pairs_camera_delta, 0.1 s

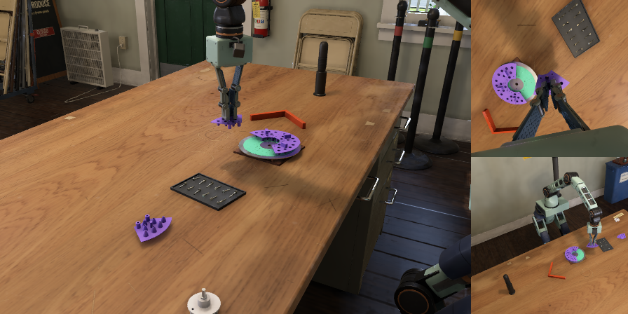R -15 -114 1115, -1 91 43, -86 21 -46, 7. Base. Camera 509, 1 -91 -42

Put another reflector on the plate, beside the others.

position x=+20 y=-2 z=+29 rotation rx=+0.1 ry=-13.1 rz=-6.1 grip=-2 | base forward=+0 left=+0 turn_left=+0.0
